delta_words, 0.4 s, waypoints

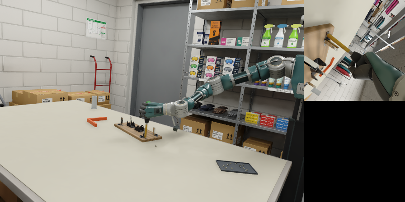R -35 280 1215, -67 13 74, -73 10 -68, 0, tips 35 64 103, 20 38 67, 5 36 68, -9 33 63, -22 32 60. Base. Camera 420, 2 18 98, 100 -9 0

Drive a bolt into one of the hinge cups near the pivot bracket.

R right 1 up 2 near 1 tipaway 1t499501499i501508488m500508494r499511491l500508487 B500500500
